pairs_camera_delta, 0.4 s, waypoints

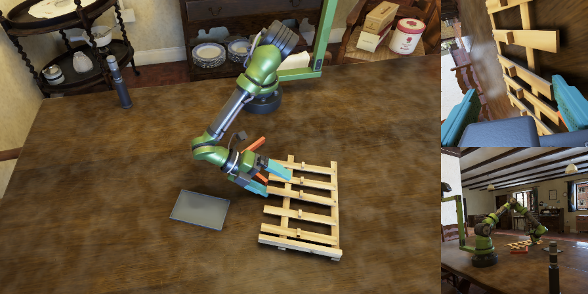R 148 98 822, 87 44 21, -44 52 73, 94. Camera 1508, -4 -67 -74

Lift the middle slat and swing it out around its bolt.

position x=+0 y=-3 z=-3 rotation rx=-1.4 ry=+4.6 rz=-3.3
